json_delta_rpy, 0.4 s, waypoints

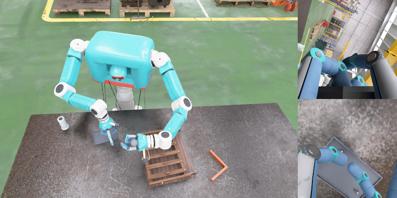R 491 57 78, 14 28 -95, 45 -88 -19, 5, tips 0 -9 111, 87 0 115, 0 10 111, -92 0 112. L 630 167 254, 30 -96 -1, 90 28 32, 0, tips 0 0 113, 6 0 76, 0 -10 76, -8 0 76. Base. Camera 1047 340 1105, -65 -8 -76, -18 98 4

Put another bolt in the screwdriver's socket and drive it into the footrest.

{"right": {"position": {"x": -19.6, "y": 1.7, "z": -40.8}, "rotation": {"roll": -15.3, "pitch": 8.2, "yaw": -15.8}, "thumb": {"thumb_x": 0.0, "thumb_y": 0.3, "thumb_z": 0.0}, "index": {"index_x": 8.1, "index_y": 0.0, "index_z": -5.9}, "middle": {"middle_x": 0.0, "middle_y": 0.5, "middle_z": 0.1}, "ring": {"ring_x": -4.0, "ring_y": 0.0, "ring_z": -3.0}}, "left": {"position": {"x": -42.6, "y": 49.7, "z": -27.8}, "rotation": {"roll": 5.7, "pitch": -21.0, "yaw": -11.0}, "thumb": {"thumb_x": 3.0, "thumb_y": -1.0, "thumb_z": -1.0}, "index": {"index_x": 15.0, "index_y": -2.0, "index_z": -58.8}, "middle": {"middle_x": 4.0, "middle_y": -12.0, "middle_z": -58.5}, "ring": {"ring_x": -13.9, "ring_y": -4.0, "ring_z": -58.7}}, "base": {"forward": -0.1, "left": 0.1, "turn_left": 0.0}}
